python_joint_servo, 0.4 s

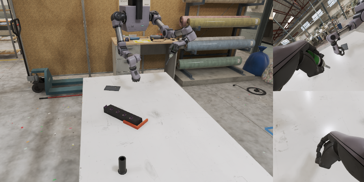R joints 19 -1 78 12 -96 -20, 465 -227 95, -53 -3 -84, 76 41 -50, 0, tips 15 40 108, 21 51 110, 5 44 67, -12 41 59, -27 39 53. L joints 63 -3 47 60 -103 -74, 647 50 379, -5 -38 -92, 8 92 -38, 28, tips 15 -25 124, 22 -68 125, 5 -68 125, -12 -43 56, -28 -40 51. Torso joints 563. Base. Camera 1965 -1000 831, -79 42 -45, 46 89 2
right.servo_j([0.339, -0.013, 1.367, 0.214, -1.668, -0.341])
right.gripper.move(0.000)
right.move_thumb(0.015, 0.040, 0.108)
right.move_index(0.021, 0.051, 0.110)
right.move_middle(0.005, 0.044, 0.067)
right.move_ring(-0.012, 0.041, 0.059)
right.move_little(-0.027, 0.039, 0.053)
left.servo_j([1.097, -0.057, 0.816, 1.052, -1.789, -1.283])
left.gripper.move(0.028)
left.move_thumb(0.015, -0.025, 0.124)
left.move_index(0.022, -0.068, 0.125)
left.move_middle(0.005, -0.068, 0.125)
left.move_ring(-0.012, -0.043, 0.056)
left.move_little(-0.028, -0.040, 0.051)
torso.move(0.563)
base.move(0.000, 0.000, 0.000)

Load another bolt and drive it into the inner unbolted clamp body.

right.servo_j([0.398, -0.020, 1.325, 0.348, -1.669, -0.585])
right.move_thumb(0.016, 0.045, 0.106)
right.move_index(0.021, 0.047, 0.107)
right.move_ring(-0.011, 0.042, 0.060)
right.move_little(-0.027, 0.039, 0.054)
left.servo_j([1.098, -0.057, 0.817, 1.053, -1.791, -1.281])
left.gripper.move(0.013)
left.move_thumb(0.018, -0.057, 0.113)
left.move_index(0.022, -0.050, 0.119)
left.move_middle(0.004, -0.050, 0.117)
left.move_ring(-0.012, -0.042, 0.056)
left.move_little(-0.027, -0.040, 0.051)
